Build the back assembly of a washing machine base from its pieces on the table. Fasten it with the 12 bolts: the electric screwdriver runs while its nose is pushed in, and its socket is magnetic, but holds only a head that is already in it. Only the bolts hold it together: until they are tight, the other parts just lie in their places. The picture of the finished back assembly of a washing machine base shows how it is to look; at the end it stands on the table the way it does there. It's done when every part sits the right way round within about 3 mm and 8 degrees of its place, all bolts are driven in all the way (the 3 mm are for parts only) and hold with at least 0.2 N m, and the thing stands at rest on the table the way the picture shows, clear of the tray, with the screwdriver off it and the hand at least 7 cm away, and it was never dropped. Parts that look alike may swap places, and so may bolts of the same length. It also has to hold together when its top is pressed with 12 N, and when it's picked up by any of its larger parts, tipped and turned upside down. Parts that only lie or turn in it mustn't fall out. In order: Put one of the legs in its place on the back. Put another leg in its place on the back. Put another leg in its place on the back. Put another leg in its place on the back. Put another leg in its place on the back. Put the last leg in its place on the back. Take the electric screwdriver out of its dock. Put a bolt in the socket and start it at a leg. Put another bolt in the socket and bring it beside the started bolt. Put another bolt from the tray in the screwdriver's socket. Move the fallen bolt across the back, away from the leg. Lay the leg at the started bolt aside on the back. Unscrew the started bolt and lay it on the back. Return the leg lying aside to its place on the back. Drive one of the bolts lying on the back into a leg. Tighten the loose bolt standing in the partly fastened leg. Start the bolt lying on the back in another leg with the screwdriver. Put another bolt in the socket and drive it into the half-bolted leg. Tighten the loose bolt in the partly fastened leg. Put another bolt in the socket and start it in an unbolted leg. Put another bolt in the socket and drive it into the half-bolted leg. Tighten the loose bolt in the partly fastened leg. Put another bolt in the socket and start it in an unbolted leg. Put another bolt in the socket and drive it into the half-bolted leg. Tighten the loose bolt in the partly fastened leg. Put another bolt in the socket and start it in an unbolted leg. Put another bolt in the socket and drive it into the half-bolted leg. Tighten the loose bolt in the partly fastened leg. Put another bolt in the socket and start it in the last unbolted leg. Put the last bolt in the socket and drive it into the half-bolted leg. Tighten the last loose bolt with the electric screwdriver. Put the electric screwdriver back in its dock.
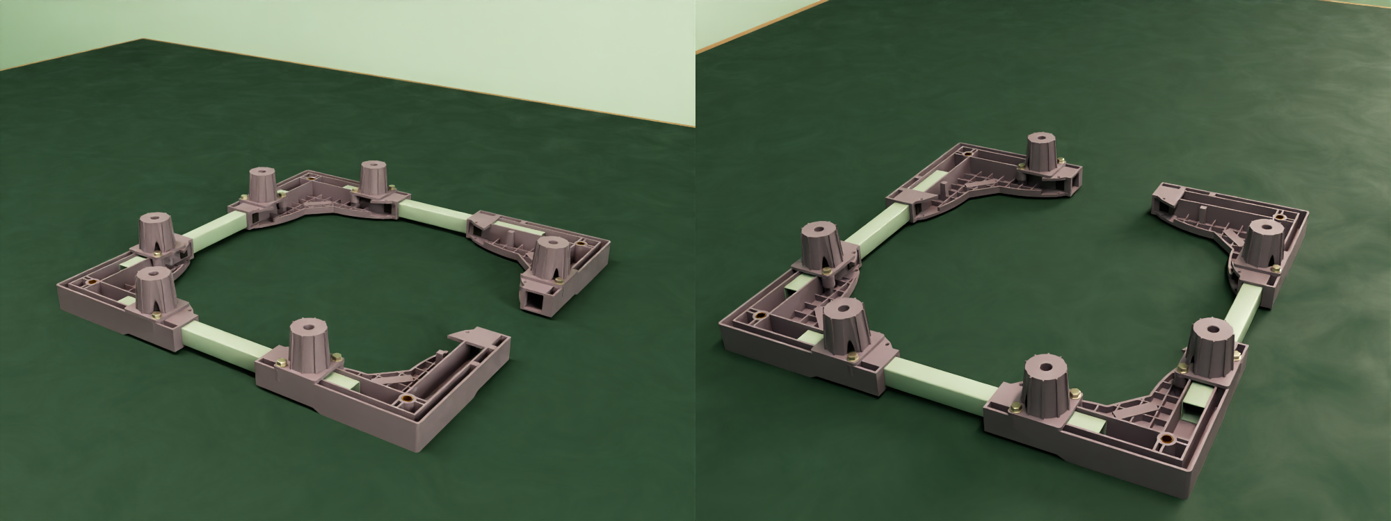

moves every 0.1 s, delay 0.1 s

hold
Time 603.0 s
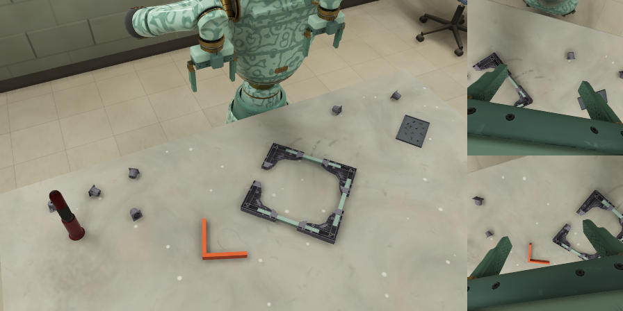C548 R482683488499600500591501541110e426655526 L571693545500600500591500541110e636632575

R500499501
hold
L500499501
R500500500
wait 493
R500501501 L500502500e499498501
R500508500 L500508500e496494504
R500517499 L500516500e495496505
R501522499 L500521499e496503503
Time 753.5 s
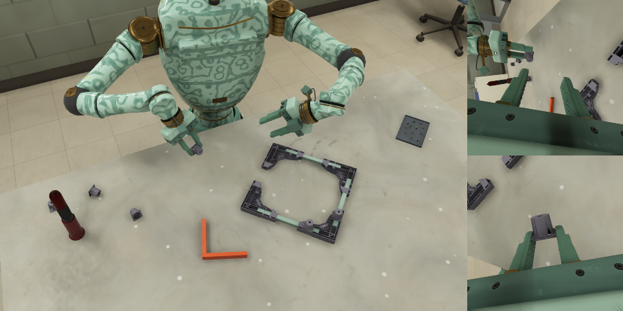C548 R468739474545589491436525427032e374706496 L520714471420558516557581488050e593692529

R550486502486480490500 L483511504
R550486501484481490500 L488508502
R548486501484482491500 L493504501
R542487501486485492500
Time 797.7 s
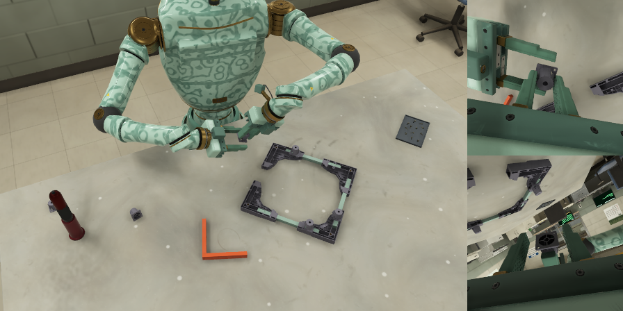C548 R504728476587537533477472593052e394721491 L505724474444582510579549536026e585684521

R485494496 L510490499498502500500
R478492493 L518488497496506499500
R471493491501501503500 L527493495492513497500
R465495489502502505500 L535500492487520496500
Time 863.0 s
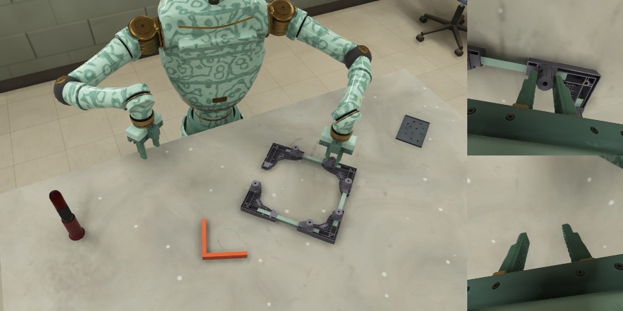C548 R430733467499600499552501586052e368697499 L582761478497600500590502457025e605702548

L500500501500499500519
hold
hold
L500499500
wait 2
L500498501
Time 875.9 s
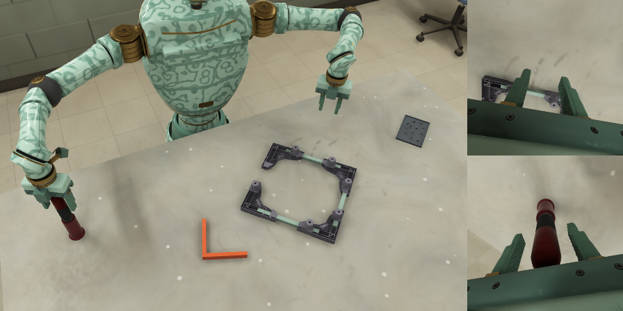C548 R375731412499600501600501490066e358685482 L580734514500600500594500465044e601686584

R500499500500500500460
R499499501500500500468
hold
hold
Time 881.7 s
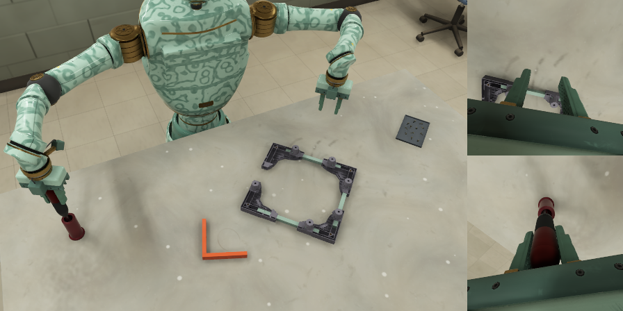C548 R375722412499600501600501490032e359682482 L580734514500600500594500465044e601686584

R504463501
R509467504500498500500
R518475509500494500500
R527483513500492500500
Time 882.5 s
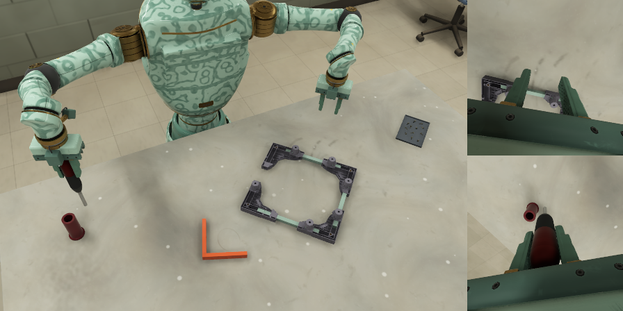C548 R392702419499600500600502507032e361673481 L580734514500600500594500465044e601686584

R545497521500487499500
R546496522500486499500
R547497521501486500500
R547498521501487500500e519499489
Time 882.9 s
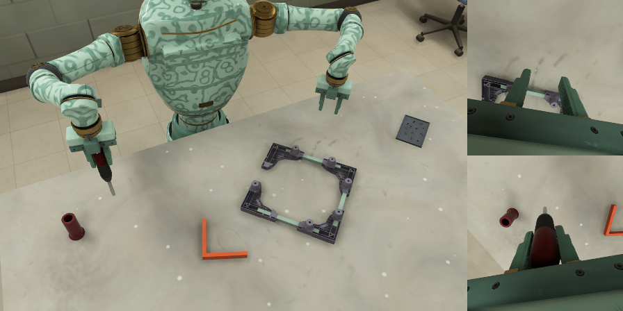C548 R411701428499600500596501527032e364671479 L580734514500600500594500465044e601686584

R547499521500487499500
R545498522500487499500
R545499522501487500500
R543498520500487500500
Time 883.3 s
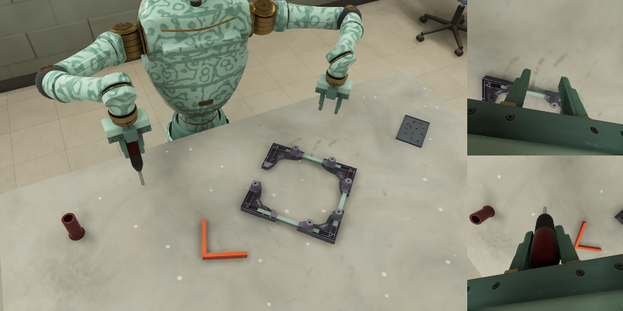C548 R431701437499600500589501545032e373670474 L580734514500600500594500465044e600685584

R538497520500488499500
R530496517500490499500
R522498511500493500500
R514499506500496500500
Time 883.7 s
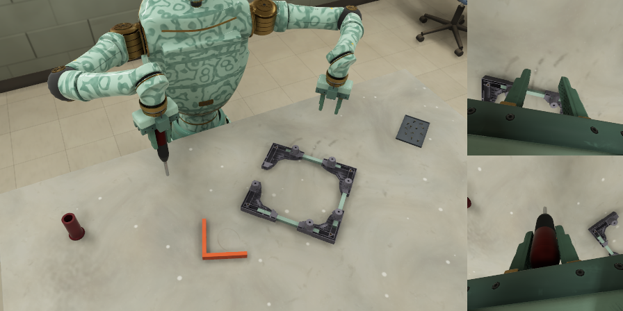C548 R448700445499600500580501560032e383668470 L580734514500600500594500465044e600685584

R506499503
hold
hold
hold
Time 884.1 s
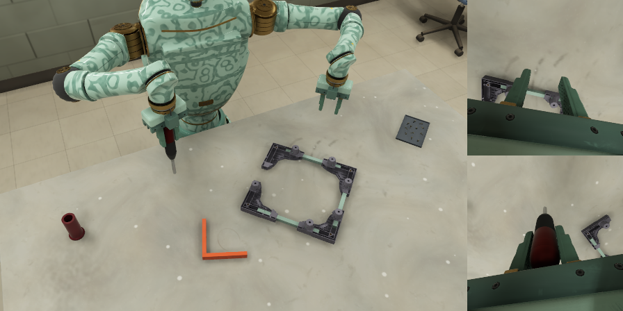C548 R451701447499600500577501563032e386668469 L580734514500600500594500465044e600685584

hold
B501504503
B502516512
B503530523
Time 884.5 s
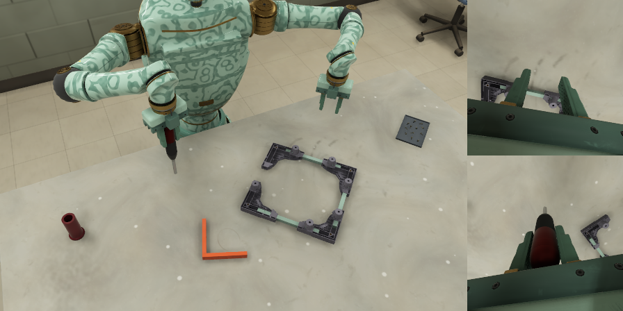C548 R453701447500600500577500564032e387668469 L581733515500600500594500465044e601685585

B504541531
B505549537
B505551538
B504546535
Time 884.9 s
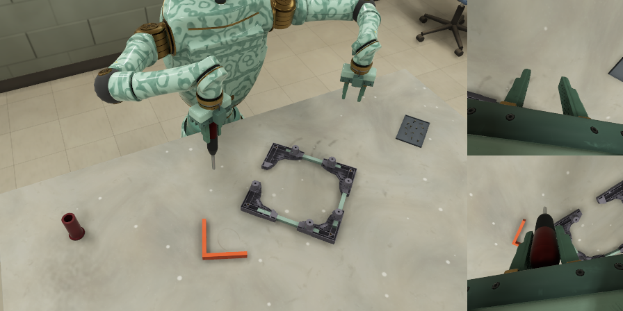C548 R486701452499600500570501571032e414668467 L607734533500600500597500475044e617685602

B503537528
B503525519
B502512509
B503512509
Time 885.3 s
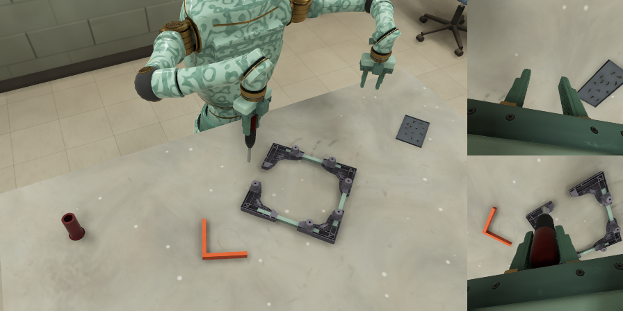C548 R510700458499600500565501576032e440668468 L624734548499600500598501482044e631685619

B507523517
B510537526
B513547533
R502498502 B514550536
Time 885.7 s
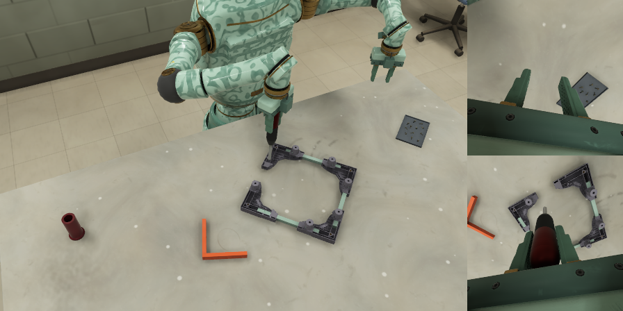C548 R530701463499600500560501580032e457668469 L639734559500600500599500488044e640685629

B513548536
B511541530
B508530521
B505515511
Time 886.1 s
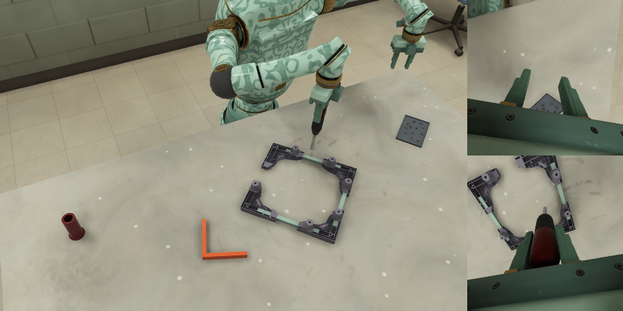C548 R563701473499600500552501585032e491668471 L662734579499600500600501498044e656685650

hold
hold
hold
hold
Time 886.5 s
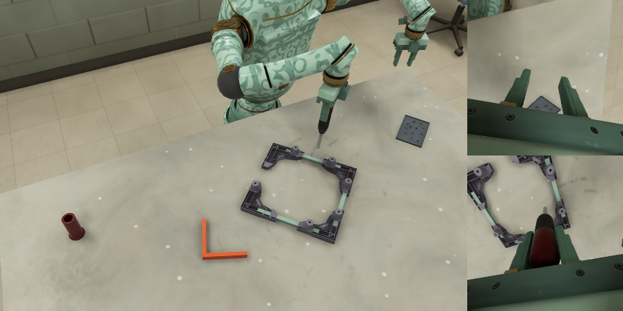C548 R566701473499600500551500586032e497668472 L663733581500600500600500499044e659685654

hold
hold
hold
hold
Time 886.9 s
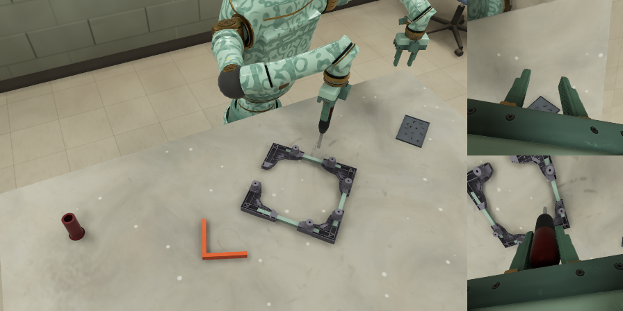C548 R566701474499600500551501586032e497668472 L664734581500600500600500499044e659685654

hold
hold
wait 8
L500500499500500500503
L500501495500502500500
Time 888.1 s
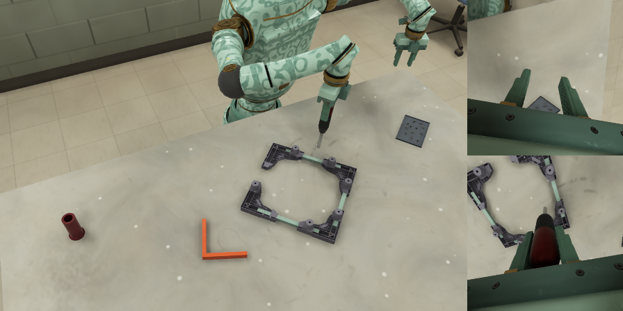C548 R566701474499600500551501586032e497668472 L664734581500600500600500499044e659685654

L501502488500504500510
L503504477500506500500
L504507468500509500511
L505509461500511500500
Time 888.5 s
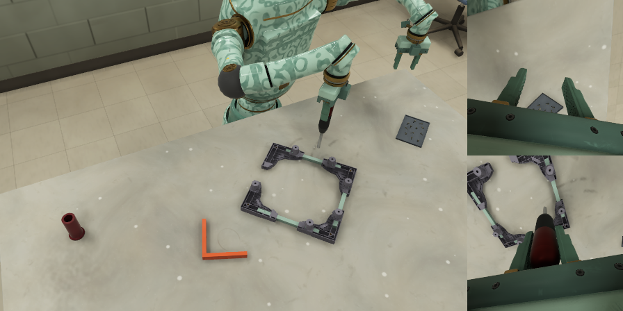C548 R566701474499600500551501586032e497668472 L665735575499600500600501493055e661687648

L506510457499512500511
L506510455499513499500
L505510454499514499511
L505510453499513500500
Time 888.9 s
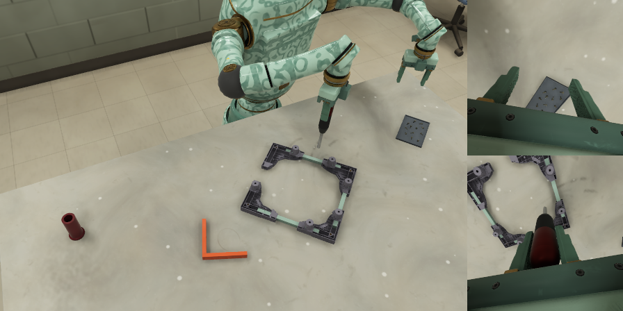C548 R566701474499600500551501586032e497668472 L667739557499600501597501476077e664691630

L506509454499513500508
L505507458499512499500
L504505466499510499504
L502503476499507499500
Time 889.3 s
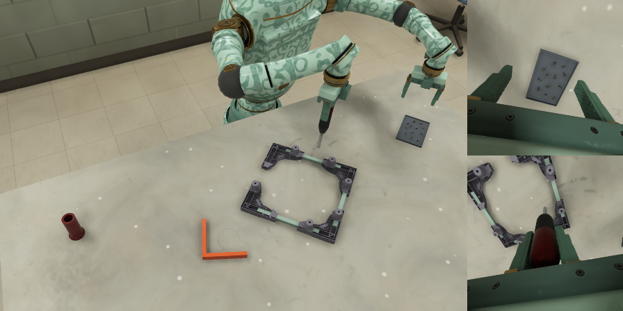C548 R566701474499600500551501586032e497668472 L670744537498600501590502457096e661696609

L500502486499504499500
L500500494
hold
hold
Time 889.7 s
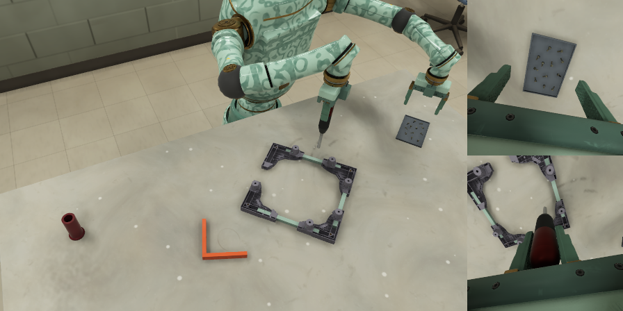C548 R566701474499600500551501586032e497668472 L670745530499600501587501451100e659697602

hold
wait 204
L499500499500500500492
L498503495500499500500
L496508489500498500480
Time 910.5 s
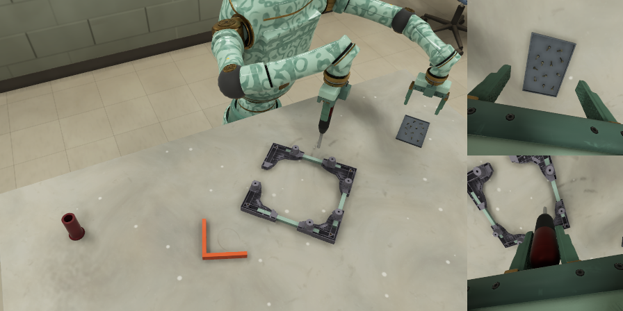C548 R566701474499600500551501586032e497668472 L670745530499600500587501451092e659697602

L493517479500497500500
L489523472499496500481
L488524470499495499500
L489522471499495499492
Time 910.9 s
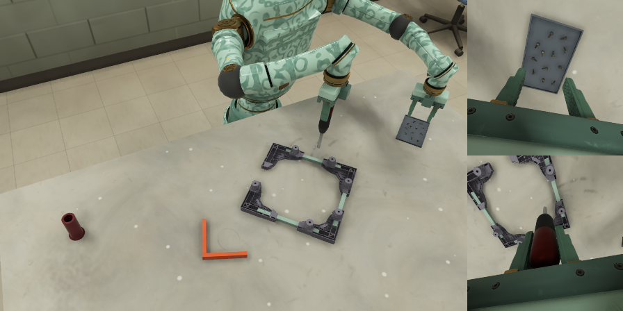C548 R566701474499600500551501586032e497668472 L667752521499600500589501455053e655700593

L491516478499496499500
L493510486
L497504494500499500500
hold
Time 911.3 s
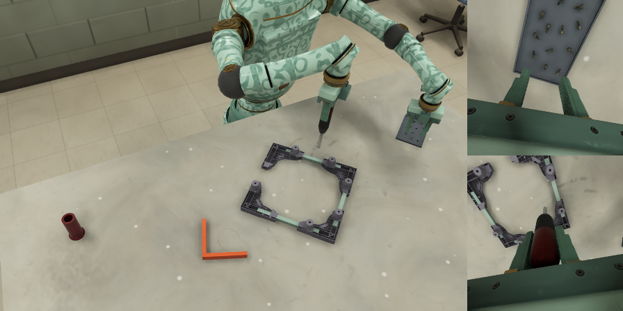C548 R566701474499600500551501586032e497668472 L664760511500600500592500460045e648703583

hold
hold
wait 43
L499500501499500500463
L499503500
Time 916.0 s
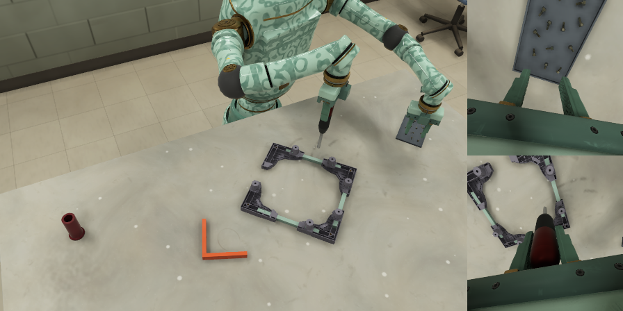C548 R566701474499600500551501586032e497668472 L664760511499600500592501461045e648703582

L499507500
L499510500
L500510501
L500508500
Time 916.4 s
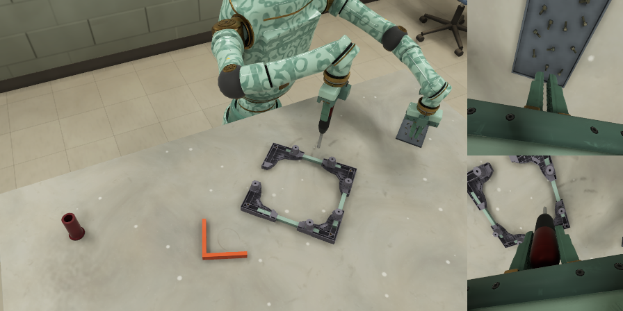C548 R566701474499600500551501586032e497668472 L663763511499600499592500461007e647704583

L499506500
hold
hold
hold
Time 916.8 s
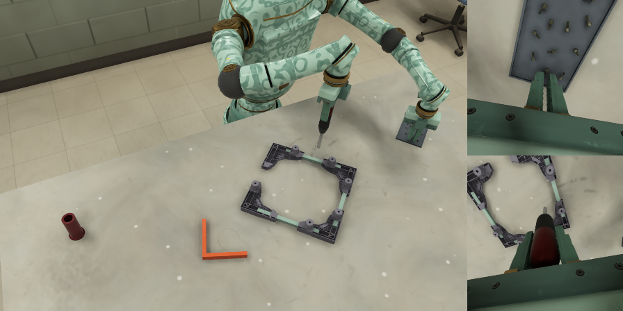C548 R566701474499600500551501586032e497668472 L663766511499600499592501460007e647706582

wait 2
L500500500
L500502500
L499503501
L499503501
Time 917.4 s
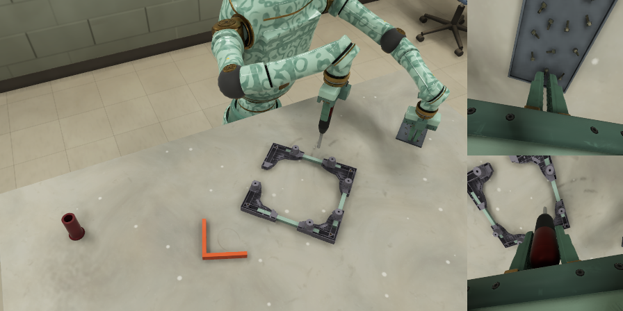C548 R566701474499600500551501586032e497668472 L663767511499600499592500461007e646706582

L500502501
L500502500
L500502500
L500503501
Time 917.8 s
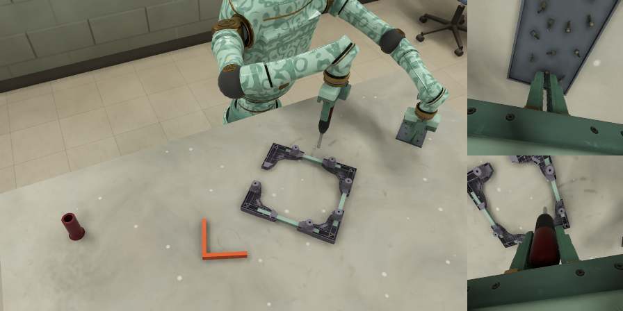C548 R566701474499600500551501586032e497668472 L663768511499600499592500460007e646707582

L500499501
hold
hold
hold
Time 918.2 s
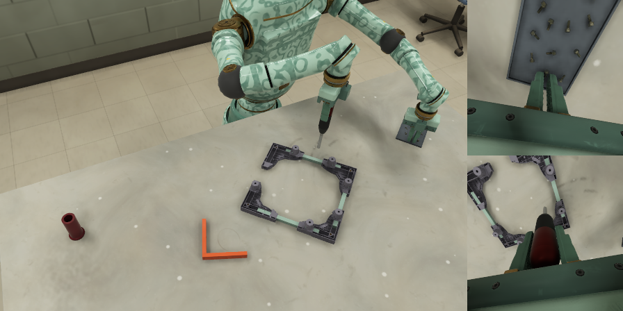C548 R566701474499600500551501586032e497668472 L663768511499600499592500461007e646707582

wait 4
L499500501500500499493
hold
hold
hold
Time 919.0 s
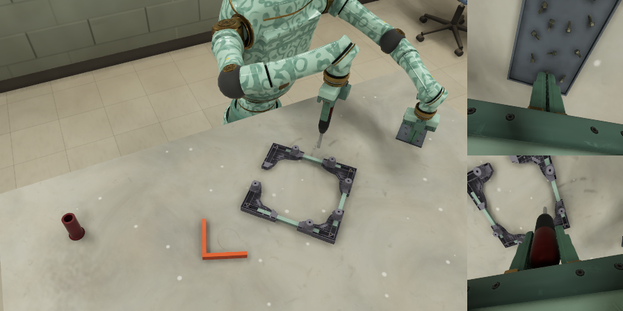C548 R566701474499600500551501586032e497668472 L663768511500600499592500461001e646707582

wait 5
L500498501
L500494501
L500488501
L499483500
L499479500
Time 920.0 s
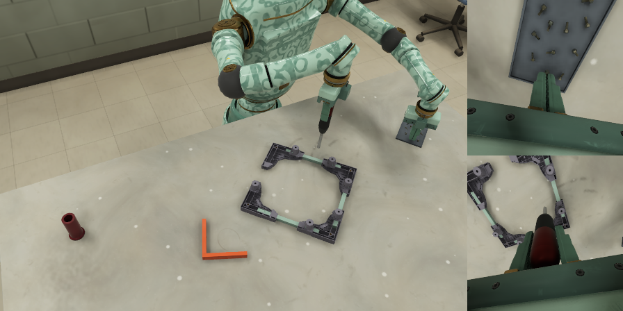C548 R566701474499600500551501586032e497668472 L663765511500600499592499461001e647706583

L500479500
L500482500
L500487501
L500493501
